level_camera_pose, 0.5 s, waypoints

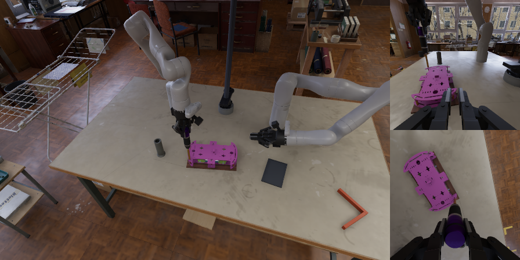R -97 695 715, 0 100 0, -59 0 -80, 31. L 238 821 777, -93 20 32, 33 0 94, 13. Camera 1712, -6 69 72, 100 8 0
R476674429500600500441500420031 L560705444407520532533500594013

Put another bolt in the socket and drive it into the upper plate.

R476676429500600499441500420015 L560705444407521532532501595013
